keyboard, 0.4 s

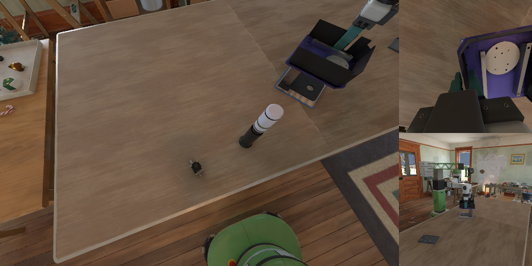R 489 346 469, -1 100 -1, -63 -1 -78, 20. Base. Head -20 68. Camera 491, 0 93 37, 100 0 0

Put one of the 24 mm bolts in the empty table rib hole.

> d1 r9
